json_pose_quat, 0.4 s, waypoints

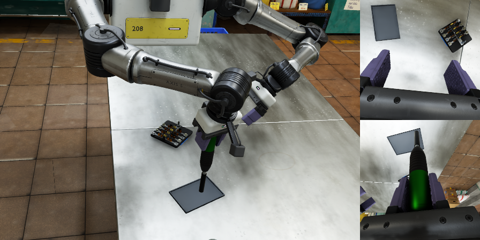R 578 56 302, -25 -9 -96, 34 -94 0, 31. L 327 245 207, 6 -70 -71, -100 -8 0, 94. Base. Camera 1256 -202 867, -79 21 -58, 20 98 9
{"right": {"position": [0.578, 0.056, 0.302], "rotation": [0.023, 0.976, 0.171, -0.130], "gripper": 0.031}, "left": {"position": [0.327, 0.245, 0.207], "rotation": [0.259, 0.681, -0.625, 0.281], "gripper": 0.094}, "base": [0.000, 0.000, 0.000]}

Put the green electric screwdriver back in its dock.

{"right": {"position": [0.578, 0.056, 0.303], "gripper": 0.000}, "left": {"position": [0.328, 0.245, 0.208]}, "base": [0.103, -0.001, -0.001]}
